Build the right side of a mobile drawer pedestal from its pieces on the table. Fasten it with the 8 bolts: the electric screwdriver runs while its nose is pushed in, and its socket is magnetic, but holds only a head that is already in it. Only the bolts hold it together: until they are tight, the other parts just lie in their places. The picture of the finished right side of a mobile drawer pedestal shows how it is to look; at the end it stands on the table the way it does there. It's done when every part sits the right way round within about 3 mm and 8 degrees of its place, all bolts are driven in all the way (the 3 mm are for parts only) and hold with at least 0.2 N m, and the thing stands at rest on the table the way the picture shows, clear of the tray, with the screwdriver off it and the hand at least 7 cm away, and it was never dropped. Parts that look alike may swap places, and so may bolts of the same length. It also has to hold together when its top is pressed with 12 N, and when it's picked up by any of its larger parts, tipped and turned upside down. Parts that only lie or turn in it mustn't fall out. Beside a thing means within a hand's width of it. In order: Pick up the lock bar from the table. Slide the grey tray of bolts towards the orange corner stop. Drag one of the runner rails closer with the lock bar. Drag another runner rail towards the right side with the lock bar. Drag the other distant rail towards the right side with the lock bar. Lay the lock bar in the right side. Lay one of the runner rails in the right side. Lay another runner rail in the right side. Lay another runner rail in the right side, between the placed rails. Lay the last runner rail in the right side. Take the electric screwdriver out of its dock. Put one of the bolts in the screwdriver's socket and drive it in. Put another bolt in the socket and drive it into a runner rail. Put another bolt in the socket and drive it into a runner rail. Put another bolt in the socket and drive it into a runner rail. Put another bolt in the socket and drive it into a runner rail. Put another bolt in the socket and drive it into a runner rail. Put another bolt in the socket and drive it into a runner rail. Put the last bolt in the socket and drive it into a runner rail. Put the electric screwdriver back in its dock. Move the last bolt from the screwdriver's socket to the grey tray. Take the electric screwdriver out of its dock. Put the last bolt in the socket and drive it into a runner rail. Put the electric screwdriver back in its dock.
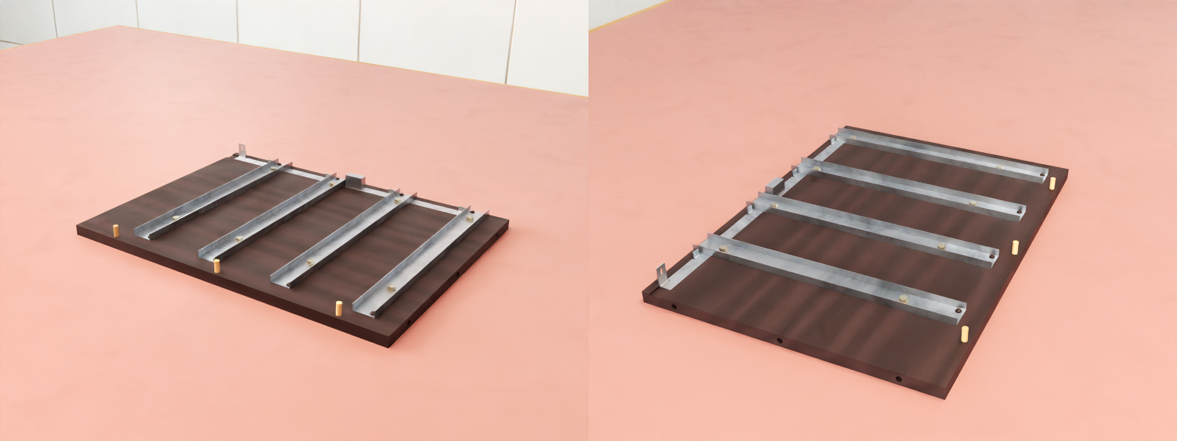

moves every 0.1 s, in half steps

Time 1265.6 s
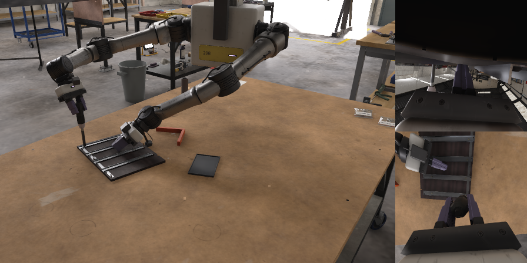C525 R388632575539587471437502422027e388593669 L420668569427560468540500408000e526601586

hold
hold
hold
hold
hold
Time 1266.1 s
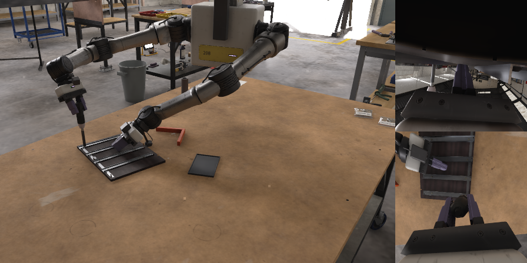C525 R388632575539587471437502422027e388593669 L420668569427560468540500408000e526601586

R501500503
R499502502497500501500
R499504502
hold
hold
